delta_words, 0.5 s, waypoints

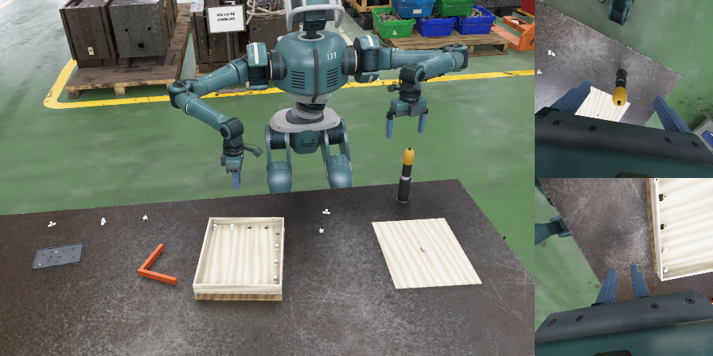R -142 896 1341, 0 100 -1, -5 -1 -100, 24. L 440 774 1438, 0 100 -1, 96 0 28, 110. Base. Camera 1035, -2 55 84, 100 4 0

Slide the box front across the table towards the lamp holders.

R down 2 near 2 tipaway 0 L down 1 near 2 tipaway 0 B589500501
